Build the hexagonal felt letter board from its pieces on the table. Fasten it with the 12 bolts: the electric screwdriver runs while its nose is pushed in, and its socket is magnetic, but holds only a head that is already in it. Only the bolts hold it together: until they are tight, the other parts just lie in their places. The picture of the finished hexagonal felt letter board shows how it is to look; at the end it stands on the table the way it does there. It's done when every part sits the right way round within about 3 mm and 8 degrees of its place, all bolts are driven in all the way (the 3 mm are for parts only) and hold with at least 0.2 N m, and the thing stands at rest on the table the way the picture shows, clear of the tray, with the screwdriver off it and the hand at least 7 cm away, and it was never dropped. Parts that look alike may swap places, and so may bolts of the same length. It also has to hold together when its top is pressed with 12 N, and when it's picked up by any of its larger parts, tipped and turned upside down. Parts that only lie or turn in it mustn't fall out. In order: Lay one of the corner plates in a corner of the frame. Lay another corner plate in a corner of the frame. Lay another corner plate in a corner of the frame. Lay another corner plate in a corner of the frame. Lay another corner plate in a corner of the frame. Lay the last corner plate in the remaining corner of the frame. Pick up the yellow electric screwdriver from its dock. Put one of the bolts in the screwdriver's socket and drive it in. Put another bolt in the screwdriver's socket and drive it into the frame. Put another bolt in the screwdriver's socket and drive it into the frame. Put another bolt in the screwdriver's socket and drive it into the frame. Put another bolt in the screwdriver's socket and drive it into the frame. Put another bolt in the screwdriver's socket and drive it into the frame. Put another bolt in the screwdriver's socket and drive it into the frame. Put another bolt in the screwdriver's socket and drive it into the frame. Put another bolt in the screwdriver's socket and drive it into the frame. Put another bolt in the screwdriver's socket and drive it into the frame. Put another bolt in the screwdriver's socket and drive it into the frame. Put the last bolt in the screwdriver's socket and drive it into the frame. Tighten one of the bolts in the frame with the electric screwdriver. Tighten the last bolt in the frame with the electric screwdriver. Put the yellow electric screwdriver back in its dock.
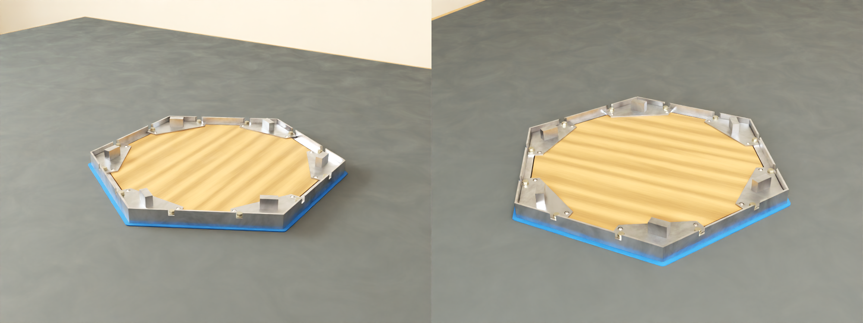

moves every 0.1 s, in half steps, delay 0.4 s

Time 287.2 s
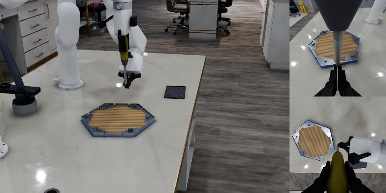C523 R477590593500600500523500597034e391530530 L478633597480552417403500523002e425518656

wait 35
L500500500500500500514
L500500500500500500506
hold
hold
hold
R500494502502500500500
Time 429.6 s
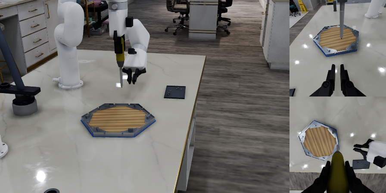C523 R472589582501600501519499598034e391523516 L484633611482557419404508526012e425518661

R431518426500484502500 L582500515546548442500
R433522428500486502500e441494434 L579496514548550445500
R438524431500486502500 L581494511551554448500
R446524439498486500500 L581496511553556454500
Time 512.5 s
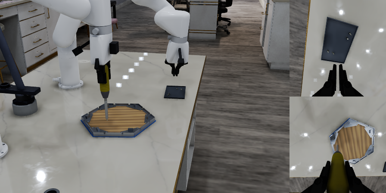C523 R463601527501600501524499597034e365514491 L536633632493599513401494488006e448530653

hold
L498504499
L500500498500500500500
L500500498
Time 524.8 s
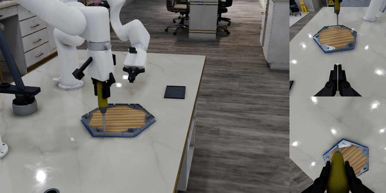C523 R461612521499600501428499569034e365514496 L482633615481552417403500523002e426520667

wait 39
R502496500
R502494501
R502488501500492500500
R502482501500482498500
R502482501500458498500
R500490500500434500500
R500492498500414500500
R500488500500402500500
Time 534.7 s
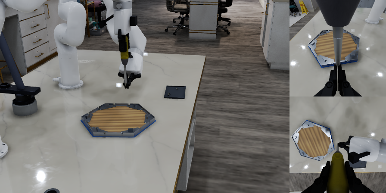C523 R477590593500600501523499597034e399528520 L478634597481552417403500523002e426519661

R499498496500604500500
R500498498498602500500
R498498500498570500500
R500500500498500500500
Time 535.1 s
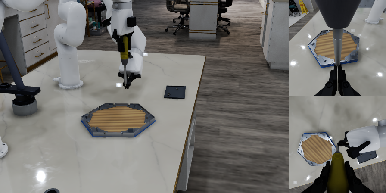C523 R477590593501600501572499569034e398528521 L478634597480552417403500523002e426519661

R501500498500446500500
R502500500500428500500
R502500500498426500500
R502500500498424500500
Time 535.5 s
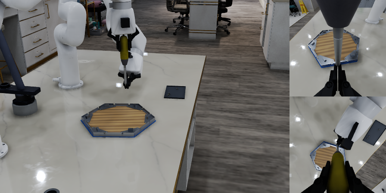C523 R477590593501600500596499528034e397528521 L478634597481552417403500523002e426519661

R502500500498426500500e502502501
R502500500498426500500
R500502502498428499500
R500502500500436498500
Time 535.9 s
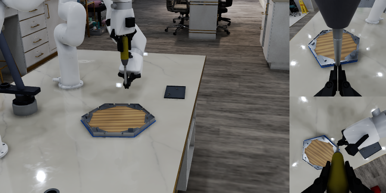C523 R477590593501600501563499578034e399528520 L478634597481552417403500523002e426519661

R501502498500460500500
R500502498498504500500
R500502500498526500500
R500502500498520499500
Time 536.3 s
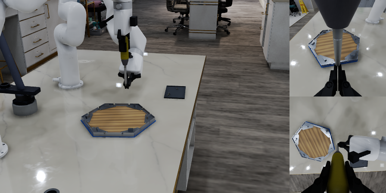C523 R477590593500600501521499598034e399529520 L478634597481552417403500523002e426519661

hold
hold
hold
hold
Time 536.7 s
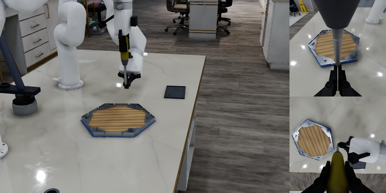C523 R477590593500600501522499598034e400529520 L478634597481552417403500523002e426519661

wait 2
R500494498
R498484499
R500470498
R499458502
R499462504
R499476502
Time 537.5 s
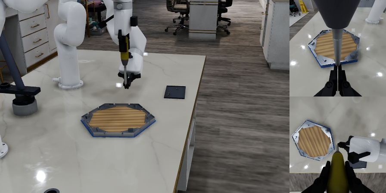C523 R477590593500600500523500597034e399528520 L478634597481552417403500523002e426519661

R500490500
hold
hold
hold
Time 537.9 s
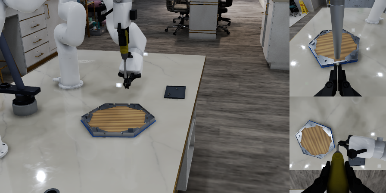C523 R477583593501600500523500597034e399529520 L478634597481552417403500523002e426519661

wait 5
R500506500
R500518500
R500524500
R502520500
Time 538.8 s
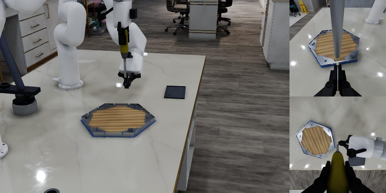C523 R477583593500600500523500597034e400529520 L478634597481552417403500523002e426519661

R502510501
hold
hold
hold
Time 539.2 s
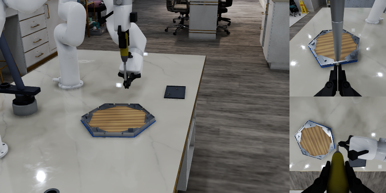C523 R477587593500600500523500597034e400529520 L478634597481552417403500523002e426519661

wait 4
R498502499
R498508499
R500510500
R502508501
R502504500
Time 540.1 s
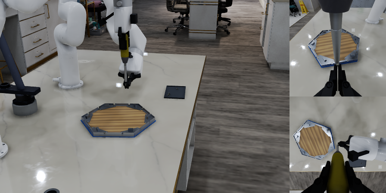C523 R477588593501600500523500597034e399529520 L478634597481552417403500523002e426519661

R500502498500516500500
R500500498500554500500
R500500498500588500500
R500500500500602498500
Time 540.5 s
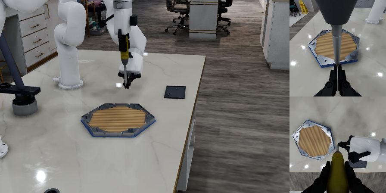C523 R477590593501600500523500597034e400529520 L478634597481552417403500523002e426519661

R500500500500604498500
R498502500500602500500e489500513
R500502498500576500500
R500502500500508500500
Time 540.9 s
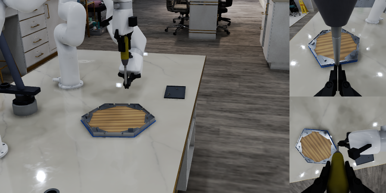C523 R478590593501600500564499577034e398528521 L478634597481552417403500523002e426519661

R500502500500450500500
R500500500500426500500
R500500500500424500500
R500500502500426500500
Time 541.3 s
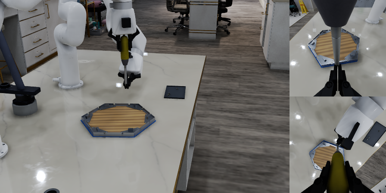C523 R478590593501600500596499528034e397528522 L478634597481552417403500523002e426519661

R499502502500426500500
R498502500500424500500
R500502500500428500500
R500502500498434500500
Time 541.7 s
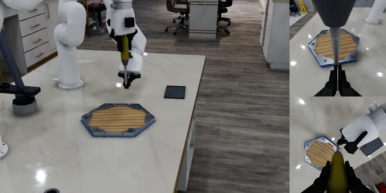C523 R478590593501600500569499572034e398528521 L478634597481552417403500523002e426519661

R500502500498458500500
R500502502500500500500
R502504500500526500500
R500504500500522500500
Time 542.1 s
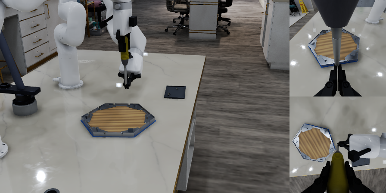C523 R477590593501600501522499598034e399528519 L478634597481552417403500523002e426519661

R500502500
R500502500
hold
hold
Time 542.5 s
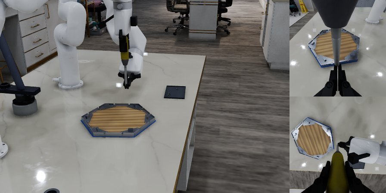C523 R477590593501600500521499598034e399528520 L478634597481552417403500523002e426519661

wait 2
R500498500
R500488500
R500476502
R503460503
R503460503
R500472502 L498502500
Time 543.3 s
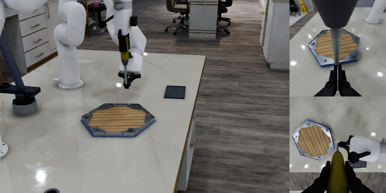C523 R477590593501600500523500597034e399529520 L478634597481552417403500523002e426519661

R500488500
R500492500
hold
hold
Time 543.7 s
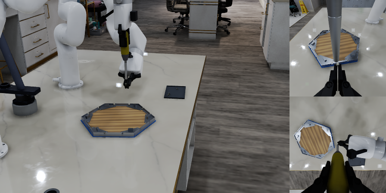C523 R478584593501600501523499597034e400529520 L478634597481552417403500523002e426519661

hold
hold
hold
hold
hold
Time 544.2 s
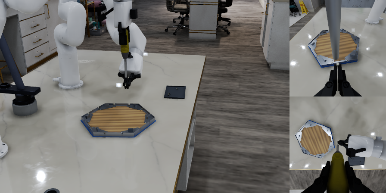C523 R478583593501600500523499597034e400529520 L478634597481552417403500523002e426519661

R500504500
R500516498
R499524496
R499524496
R500514498
R500506500
R500500500
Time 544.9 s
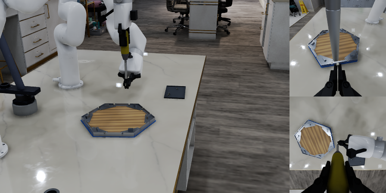C523 R478585593501600500523499597034e400529520 L478634597481552417403500523002e426519661

hold
hold
hold
hold
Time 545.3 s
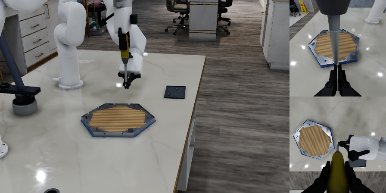C523 R478588593501600500523499597034e400529520 L478634597481552417403500523002e426519661

hold
R499502502
R495506505
R495510505
R499508502 L500498500
R502504500
R502502500500504500500
R500504500500538500500
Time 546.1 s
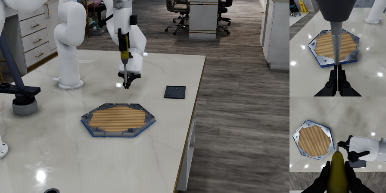C523 R477590594501600500523499597034e399529520 L478634597481552417403500523002e426519661

R500504498500578500500
R498504499500600500500e488498511
R498502499500602500500
R498502500500602500500
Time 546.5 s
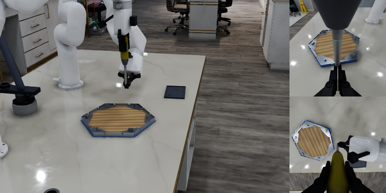C523 R477590594501600500527499596034e400529520 L478634598481552417403500523002e426519661

R498502500500594500500
R498502500500538500500
R498502500500470500500
R500502500500432500500
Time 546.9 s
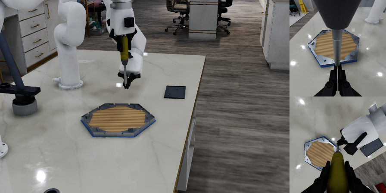C523 R477590594501600500584499555034e398528522 L478634597480552417403500523002e426519661

R501502498500426502500
R500502498500424500500
R500502500500424500500
R500502502500424500500
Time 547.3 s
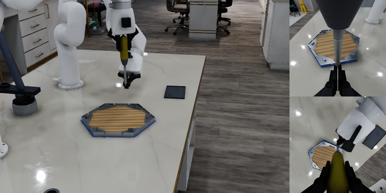C523 R477590594502600500586499551034e397528522 L478634597481552417403500523002e426519661

R502502500500426500500
R502500500500432500500
R502500500500444500500
R502502500500482500500e497500505
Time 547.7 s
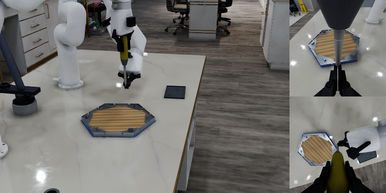C523 R477590594501600500552499586034e398528520 L478634597481552417403500523002e426519661

R502502500502520500500
R500502500500526500500
hold
hold
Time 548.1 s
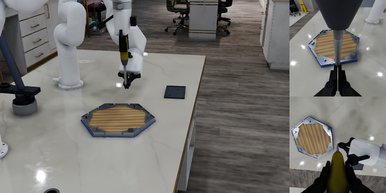C523 R477591593501600500511499599034e399528520 L478634597481552417403500523002e426519661

hold
hold
hold
hold
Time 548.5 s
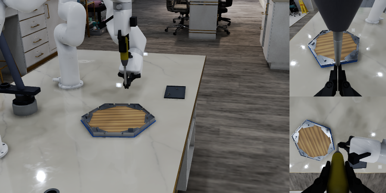C523 R477591593501600500523499597034e399528520 L478634597481552417403500523002e426519661

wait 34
L500500500500500500514
L500500500500500500506
hold
hold
hold
hold
hold
hold
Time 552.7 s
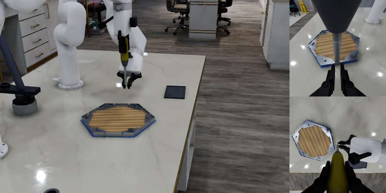C523 R477591593501600500523500597034e399528520 L478634597481552417403500523012e426519661

hold
hold
hold
hold
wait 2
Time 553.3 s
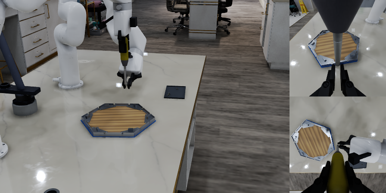C523 R477591593501600500523500597034e399528520 L478634597481552417403500523012e426519661

hold
R499498496 L501500504
R497496488 L506500515
R496494474 L510498535
R495494454 L517496560500498502500
R498500433500502500500 L526496574505492511496
R502510413 L540500571516474533500
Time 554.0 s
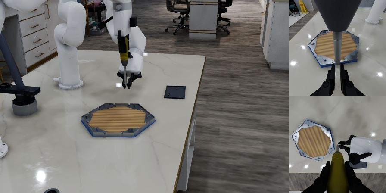C523 R477591593501600500523500597034e399528520 L478634598481552417403500523012e426519661

R504514404500504500500 L547502548525460552500
R502516399 L548502529531450560500
R502512399500502500500 L543500516531446560500
R502512397500502500500 L543498508531442558500
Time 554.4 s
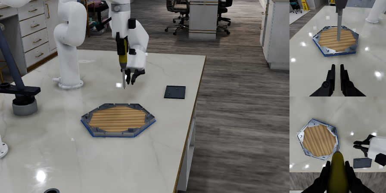C523 R476591579501600500523499597034e393523512 L484633612482554418402489514010e426519664

R503514401500504502500 L543498508528438557500
R502516399 L544498510528436555500
R502518399 L544498512527434553500
R502520399498502500500 L544496510525430552500
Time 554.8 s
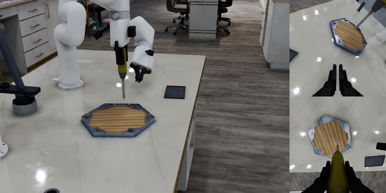C523 R477595558501600501525499597034e385518504 L494633617487565425419449470006e426519663

R506518406500504500500 L539498509524430548500
R503516419 L537500509521430546500
R504516433500502498500 L541498507521428544500
R502528456 L542500510519424543500
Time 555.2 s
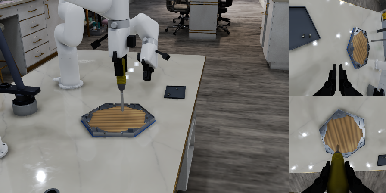C523 R478599536501600501527499596034e380516498 L503633619493574434469435430006e427519661

R500532475 L544498510518422539500
R500526490 L542500512517422537500
R501516496 L541500509515420536500
L544500510512418532500
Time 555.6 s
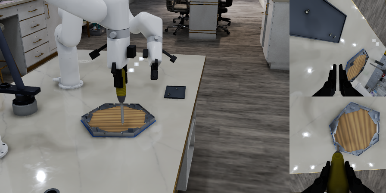C523 R478604521501600501528499596034e378516496 L512633621500583444531447421006e428519659

L544500512511416530500e516506498
L546498510511416528500
L544500510508416525500
L544496510507414521500
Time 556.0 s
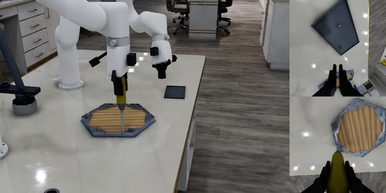C523 R478609520501600500529499596034e379516496 L521633624507589455582469451006e431520657

L542496512507412519500
L544496510504412517500
L544500510501414514500
L540512511500418510500
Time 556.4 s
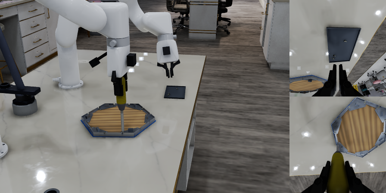C523 R478608520501600500529499596034e379516496 L531633626513594467599489508006e434522656

L531528507499430506500
L520546505501454504500
L512552505500476502500
L503542503
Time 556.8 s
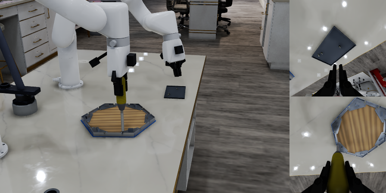C523 R478608520501600500529499596034e379516496 L539633628519596479576498565006e438524652

L500522502
hold
hold
hold
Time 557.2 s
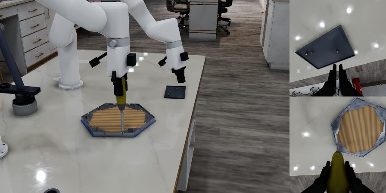C523 R478608520501600500529499596034e379516496 L542642629521596484560500580006e443527649

hold
hold
hold
hold
hold
